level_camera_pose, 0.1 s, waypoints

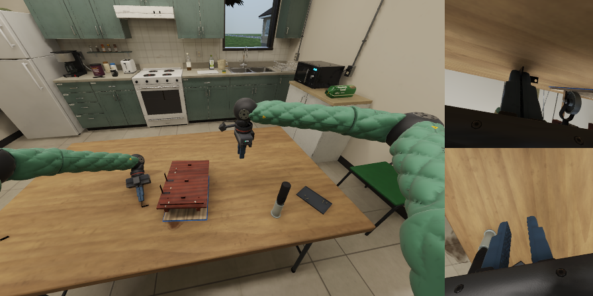R 84 438 544, 0 100 0, -16 0 99, 22. L -424 703 492, 29 57 -77, 94 0 35, 1. Base. Camera 1480, 0 60 80, 100 0 0
R521610386500600500484500599022 L394676373529557423594500535001 B500500500

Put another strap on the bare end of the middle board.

R521610386499600500484500599022 L394676373529558424594500535000
